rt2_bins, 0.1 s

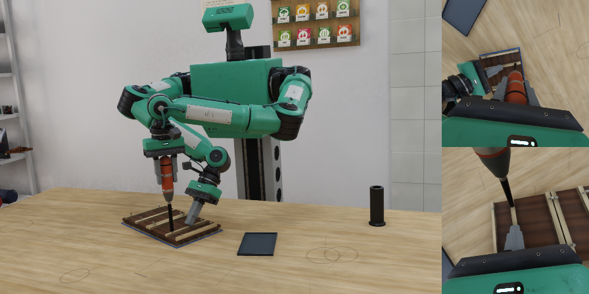R 629 64 40, 56 -26 -79, -41 -91 1, 0. L 689 38 188, 0 -1 -100, 70 -71 0, 34. Base. Camera 1798 759 528, -88 -43 -19, -42 90 -8

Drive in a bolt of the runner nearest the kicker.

0 128 128 128 128 128 128 255 128 128 128 128 128 128 255 128 128 128
